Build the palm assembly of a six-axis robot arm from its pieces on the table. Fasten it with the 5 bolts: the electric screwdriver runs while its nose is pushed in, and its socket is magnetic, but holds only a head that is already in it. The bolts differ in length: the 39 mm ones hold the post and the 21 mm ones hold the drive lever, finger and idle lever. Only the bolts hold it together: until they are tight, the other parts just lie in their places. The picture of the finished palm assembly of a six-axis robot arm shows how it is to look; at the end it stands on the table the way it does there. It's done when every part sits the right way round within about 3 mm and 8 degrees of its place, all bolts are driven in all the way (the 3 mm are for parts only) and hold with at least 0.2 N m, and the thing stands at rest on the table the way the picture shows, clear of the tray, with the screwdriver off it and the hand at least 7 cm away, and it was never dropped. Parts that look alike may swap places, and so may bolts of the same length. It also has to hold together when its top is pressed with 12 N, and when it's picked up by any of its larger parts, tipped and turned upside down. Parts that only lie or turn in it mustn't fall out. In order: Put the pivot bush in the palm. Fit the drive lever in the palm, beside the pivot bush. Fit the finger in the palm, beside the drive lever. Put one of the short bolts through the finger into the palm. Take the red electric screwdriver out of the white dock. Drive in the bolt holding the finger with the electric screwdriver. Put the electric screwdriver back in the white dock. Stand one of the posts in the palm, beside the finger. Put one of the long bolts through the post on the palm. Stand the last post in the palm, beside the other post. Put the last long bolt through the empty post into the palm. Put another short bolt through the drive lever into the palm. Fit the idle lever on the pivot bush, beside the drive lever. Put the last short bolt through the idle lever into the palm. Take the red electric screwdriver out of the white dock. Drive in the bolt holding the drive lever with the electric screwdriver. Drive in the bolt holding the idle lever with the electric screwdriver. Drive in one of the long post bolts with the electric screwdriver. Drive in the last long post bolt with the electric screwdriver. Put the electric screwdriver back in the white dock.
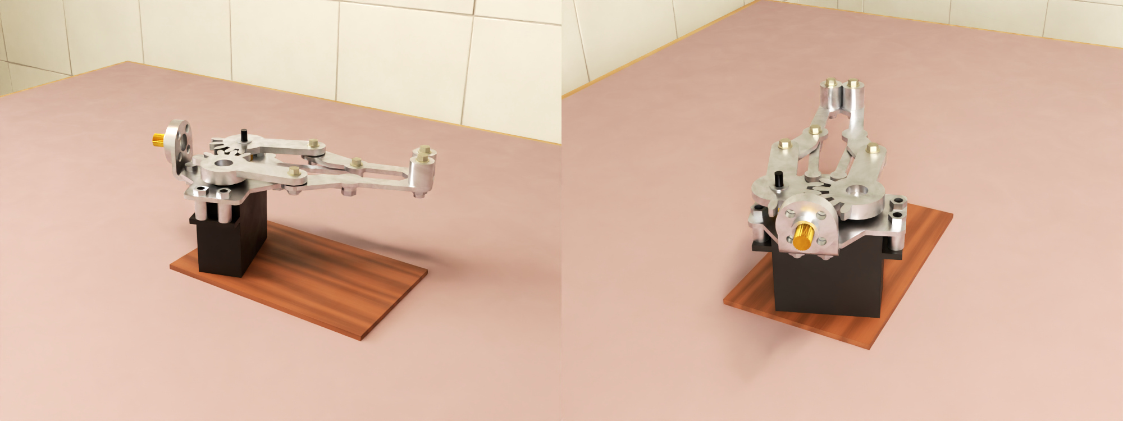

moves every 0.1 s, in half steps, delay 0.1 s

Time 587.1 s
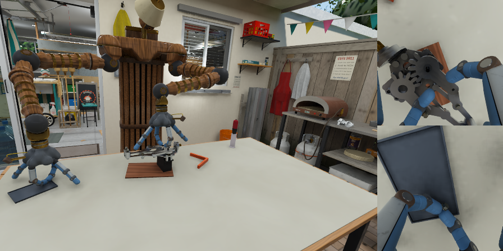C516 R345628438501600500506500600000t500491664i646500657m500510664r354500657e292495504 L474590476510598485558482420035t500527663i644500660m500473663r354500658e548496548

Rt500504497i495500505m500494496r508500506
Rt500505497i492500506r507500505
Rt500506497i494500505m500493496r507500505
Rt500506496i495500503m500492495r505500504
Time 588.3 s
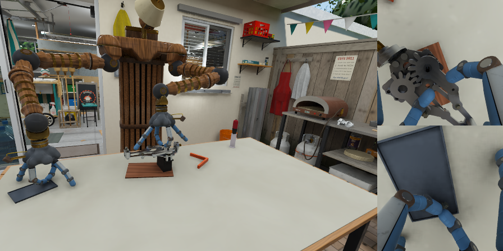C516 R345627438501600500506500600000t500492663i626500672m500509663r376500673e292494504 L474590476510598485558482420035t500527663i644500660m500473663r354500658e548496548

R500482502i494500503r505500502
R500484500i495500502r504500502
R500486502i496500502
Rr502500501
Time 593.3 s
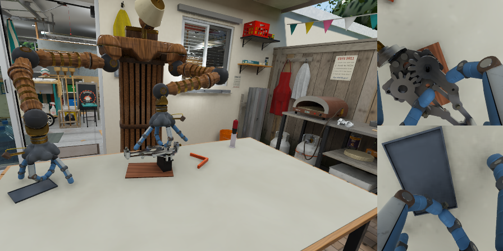C516 R345623438501600500506500600000t500492663i615500677m500509663r384500677e291492505 L474590476510598485558482420035t500527663i644500660m500473663r354500658e548496548

L500474502
L501482504
Rm500486489 L501494504
hold
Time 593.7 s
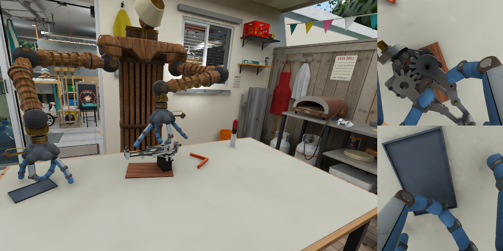C516 R345623438501600500506500600000t500492663i615500677m500509663r384500677e291491505 L474586476510598485558482420035t500527663i644500660m500473663r354500658e548494548

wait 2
Lt500504504i501500499m500496504r502500502
Lt500522513i492500506m500477514r511500508
Lt500548519i480500513m500451519r524500516
Lt500570512i472500516m500432512r530500518
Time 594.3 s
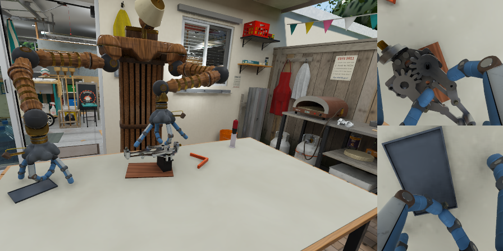C516 R345623438501600500506500600000t500492663i615500677m500509663r384500677e291492505 L474586476510598485558482420049t500534669i640500662m500466669r357500661e548494548

Lt500553503i479500510m500441502r525500513
Lt500534496i487500504m500464496
Lm500485496r506500502
hold
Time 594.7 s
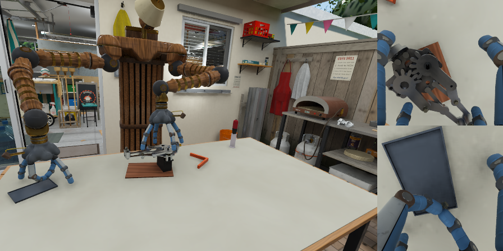C516 R345623438501600500506500600000t500492663i615500677m500509663r384500677e291492505 L474586476510598485558482420190t500604681i611500679m500395681r388500679e548494548

hold
hold
hold
hold
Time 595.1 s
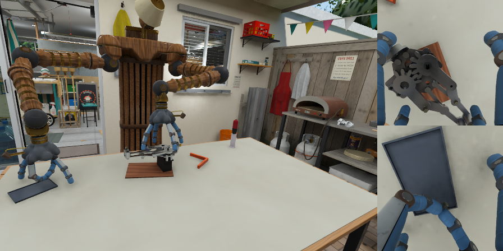C516 R345623438501600500506500600000t500492663i615500677m500509663r384500677e291492505 L474586476510598485558482420196t500610679i610500679m500390679r390500679e548494548

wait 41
R500488502 L503488503t500494500i495500500m500506500r506500500
R500470502 L501472504t500488500i489500500m500511500r511500500
R501448504500508498500 L509452510t500489500i489500500m500512500r512500500
R499428504501522496500e486464512 L522436521503498503500t500491500i490500500m500511500r511500500
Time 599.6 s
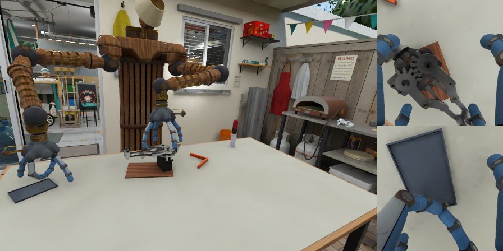C516 R345618438502600499507501600000t500492663i615500677m500509663r384500677e290490506 L474582476509598485558483420183t500601679i601500680m500399679r399500679e549493548

R501412504502536491500 L543436539505496505500t500494500i490500500m500511500r511500500
R507402504501546487500e479452524 L561454555506496507500t500495500i490500500m500511500r511500500
R521404511502554485500 L573474568506496507500t500495500i490500500m500511500r511500500e565496570
R541408516504560484500 L578482571506496509500t500493500i490500500m500512500r511500500
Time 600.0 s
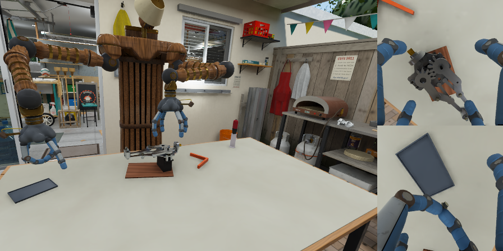C516 R345602439507600499531499595000t500492663i615500677m500509663r384500677e285479511 L482572484507599488560486421163t500593679i590500679m500411679r411500679e558487557

R559426522506562482500 L580490571508496508500t500492500i490500500m500512500r511500500
R574456533509562477500e495490512 L580500571510494508500t500492500i489500500m500512500r511500500e556504583
R581474533509564477500 L580496571510494508500t500492500i489500500m500512500r512500500
R581488533511562477500 L580496571511494510500t500491500i489500500m500512500r512500500
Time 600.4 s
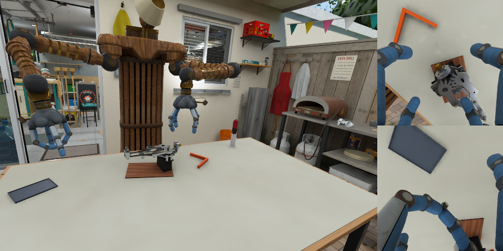C516 R360586444522598496574487566000t500492663i615500677m500509663r384500677e282470515 L501569502500600494564495423136t500583679i576500679m500427679r426500679e573486577

R578494532512560474500e498508500 L580494571511494510500t500491500i489500500m500512500r512500500e542502594
R574500533513560472500 L580498573511494510500t500491500i488500500m500512500r512500500
R572500531513558472500e498510499 L580496573510494508500t500490500i488500500m500512500r512500500e532502593
R572500531515558471500 L580496573510494508500t500489500i487500500m500512500r512500500
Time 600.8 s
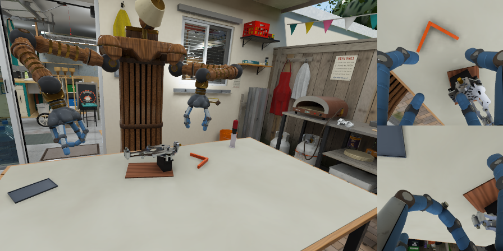C516 R378585451536593491591466523000t500492663i615500677m500509663r384500677e282470516 L518568517493600500567505426110t500571679i562500679m500442679r441500679e583487599

R571502529517556469500e504510493 L580496571511494510500t500488500i487500500m500512500r513500500e521500590
R569504530517556469500 L577496569511494510500t500487500i487500500m500505500r511500500
R563500529517550471500e520484482 L572494564510494508500t500487500i494500500m500506500r506500500
R554500526516540473500 L562496557510496506500t500487500i494500500m500504500r504500500
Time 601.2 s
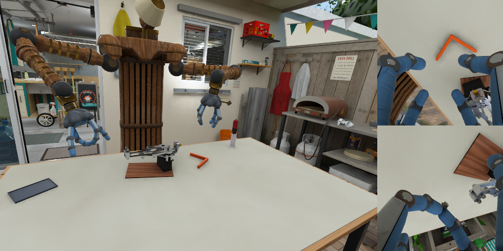C516 R394585457551585483582447479000t500492663i615500677m500509663r384500677e283469515 L535567533486599506570515430083t500555679i547500680m500453679r455500679e588487621

R547502521514536476500e499528494 L555498548510496506500t500496498i493500498m500506498r506500498
R547504521514536476500e472580511 L553496546508496506500t500490496i481500494m500518494r517500494e501496545
R549502523515536471500 L553494553507496504500t500483493i472500488m500528488r527500488
R549500523517538471500e464624530 L555494556507496504500t500481493i474500488m500526488r525500488
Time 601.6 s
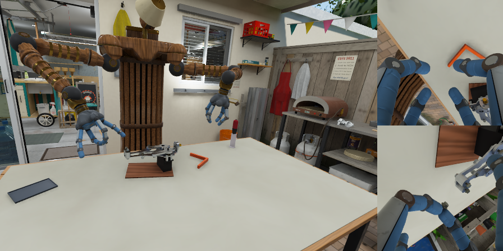C516 R405585461560577477561438451000t500492663i615500677m500509663r384500677e282474514 L548567544480597512571522433057t500543676i534500676m500466675r467500675e588487635

R551500524519538470500e476624529 L558496558510496506500t500504503i514500505m500486505r485500505e497496544
R556500525519538468500e484634535 L562496557510496506500t500511506
R557500523518536466500e494642541 L563496554509496504500m500478509r478500509
R556504525520536466500e505646544 L559500555508496506500
